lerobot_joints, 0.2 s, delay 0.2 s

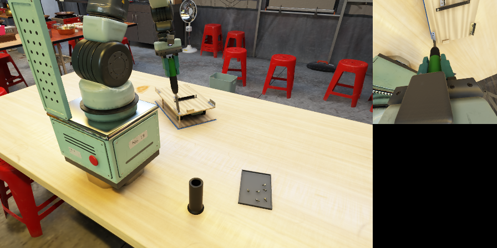R joints 0 19 12 128 -21 39 -28, 349 0 244, -3 -17 -99, 84 -54 7, 30. Camera -430 -567 579, 72 46 -51, 54 -84 -1
{"j1.pos": -0.3, "j2.pos": 19.1, "j3.pos": 12.1, "j4.pos": 128.0, "j5.pos": -21.3, "j6.pos": 38.7, "j7.pos": -28.3, "grip.pos": 32}

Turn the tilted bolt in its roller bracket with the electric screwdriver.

{"j1.pos": -0.3, "j2.pos": 19.1, "j3.pos": 12.0, "j4.pos": 128.0, "j5.pos": -21.3, "j6.pos": 38.8, "j7.pos": -28.4, "grip.pos": 0}
